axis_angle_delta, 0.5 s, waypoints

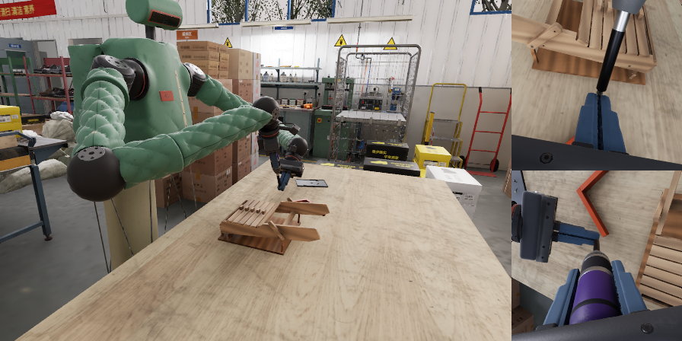R 644 -93 971, 4 47 -88, 38 -82 -42, 34. L 651 -19 850, -7 -79 -61, -100 9 0, 2. Camera 946 -1071 1248, -34 89 -29, 93 37 3

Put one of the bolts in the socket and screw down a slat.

right position: 0.0 0.0 0.1; rotation: 0.05 0.46 -0.89 44.0; gripper: 2.4
left position: 0.0 0.0 0.0; gripper: 0.0
